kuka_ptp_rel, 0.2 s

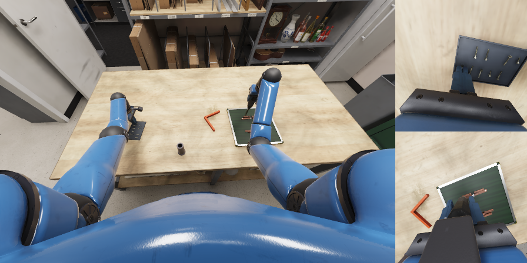R joints 16 36 88 2 -104 -5, 662 -370 190, 33 -6 -94, -17 -99 0, 37. L joints 18 49 34 0 -82 64, 655 409 15, 0 1 -100, -99 14 1, 2. Torso joints 623. Base. Camera 98 -4 773, 52 -3 -86, -6 -100 0

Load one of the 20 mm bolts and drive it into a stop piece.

R: PTP_REL {A1 0.05, A2 -0.16, A3 -0.38, A4 0.01, A5 0.54, A6 -0.06}
R: GRIP(27.2)
L: GRIP(0.0)
